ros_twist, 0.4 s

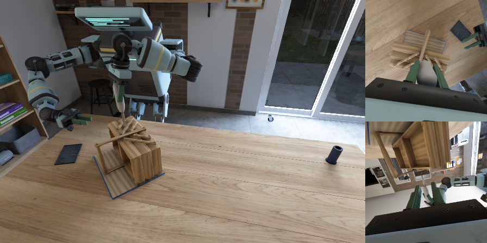R 518 -64 950, 0 100 -3, -100 0 0, 26. L 556 153 1116, 19 -16 -97, -65 -76 0, 33. Base. Camera 1211 565 1468, -82 -18 -54, -21 98 0

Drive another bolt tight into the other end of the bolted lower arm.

right_twist: {linear: {x: 0.000, y: 0.000, z: 0.000}, angular: {x: 0.00, y: 0.00, z: 0.00}}
right_gripper: {position: 0.026}
left_twist: {linear: {x: 0.017, y: 0.098, z: -0.025}, angular: {x: 0.00, y: 0.00, z: 0.00}}
left_gripper: {position: 0.000}
cmd_vel: {linear: {x: 0.000, y: 0.000}, angular: {z: 0.000}}
